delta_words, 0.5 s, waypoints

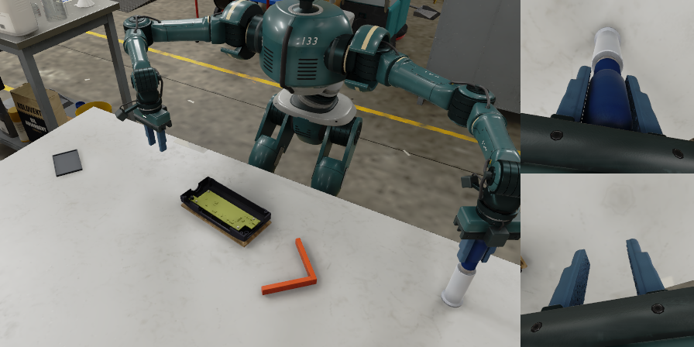R -307 749 1034, 0 100 -1, -76 1 64, 40. L 440 700 572, 0 100 0, 100 0 -1, 34. Base. Camera 854, 0 64 77, 100 0 0

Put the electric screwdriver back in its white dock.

R up 1 L tipaway 0 open 16
